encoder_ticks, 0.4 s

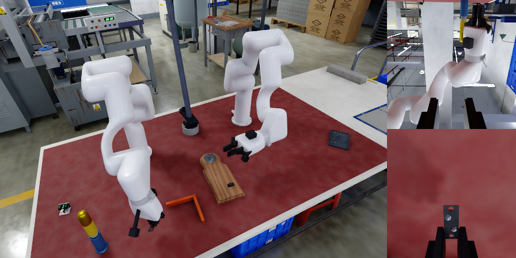R joints -14 14 6 124 7 43 -151, 535 -383 85, -1 11 -99, -68 -73 -7, 12. L joints 14 17 -1 137 102 84 27, 440 6 191, 1 -100 -1, 100 1 -2, 25. Camera 1057 -404 858, -74 30 -60, 41 91 -6
1889,2213,2113,3461,2125,2539,332,12,2205,2237,2035,3609,3204,3009,2350,25

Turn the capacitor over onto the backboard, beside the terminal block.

1842,2185,2164,3413,2381,2697,319,0,2206,2237,2035,3609,3204,3009,2350,25
